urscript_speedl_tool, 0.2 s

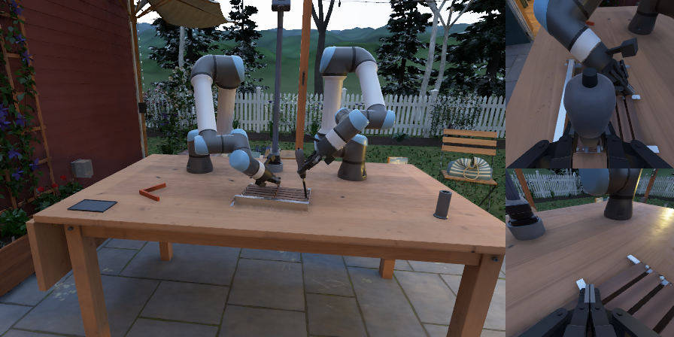R 114 424 1230, 60 52 61, 72 -1 -69, 0. L 206 319 1091, -66 73 16, 24 0 97, 29. Camera 470, 0 28 96, 100 -1 0

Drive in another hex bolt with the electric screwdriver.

speedl(in_tool([0.000, 0.000, 0.000, 0.00, 0.00, 0.00]), a=5) # right
rq_move(254) # right
speedl(in_tool([0.005, 0.005, 0.006, 0.00, 0.00, 0.00]), a=5) # left
rq_move(255) # left
